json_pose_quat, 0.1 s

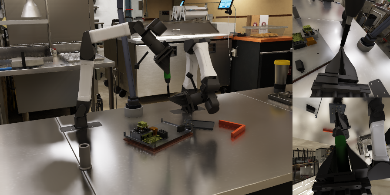R 215 90 1025, 25 63 -73, -93 37 0, 30. L 222 109 892, -28 -92 -27, -96 29 -1, 1. Camera 1538 -589 1307, -89 38 -26, 40 92 -2
{"right": {"position": [0.215, 0.090, 1.025], "rotation": [0.302, -0.520, 0.772, 0.207], "gripper": 0.030}, "left": {"position": [0.222, 0.109, 0.892], "rotation": [0.482, 0.473, -0.643, 0.361], "gripper": 0.001}}

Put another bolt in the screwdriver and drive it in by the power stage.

{"right": {"position": [0.216, 0.091, 1.024], "rotation": [0.301, -0.520, 0.772, 0.206], "gripper": 0.020}, "left": {"gripper": 0.000}}
